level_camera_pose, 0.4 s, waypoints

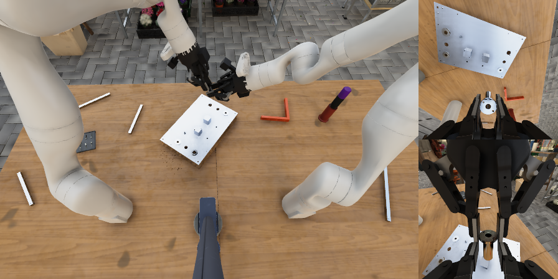R 17 561 522, -79 57 23, 28 0 96, 32. L -13 533 531, 41 90 -12, 29 0 96, 27. Camera 808, 0 87 49, 100 0 0
R504640380421557523528500596032 L497633383541590488529500596027

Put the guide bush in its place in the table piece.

R513636378422558523530501595032 L497633383541590488529499596000
